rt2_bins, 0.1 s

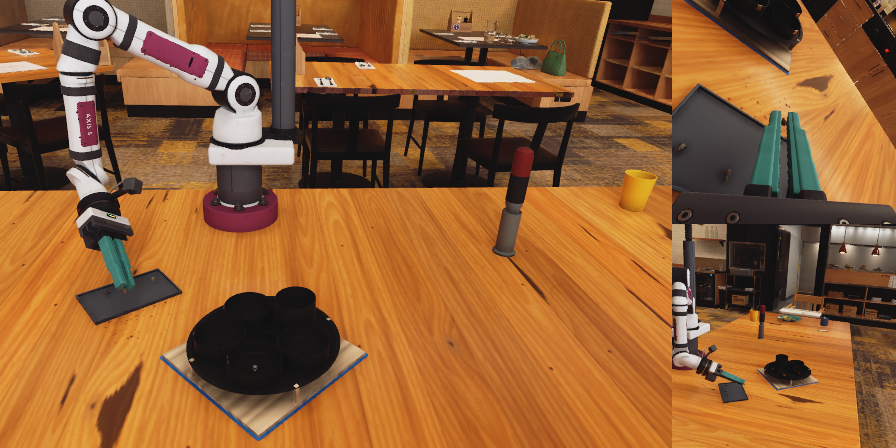R 352 -175 51, 81 39 -44, 59 -58 56, 6. Camera 1101 59 519, -89 13 -44, 13 99 4

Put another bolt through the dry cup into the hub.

0 130 134 130 105 125 140 255
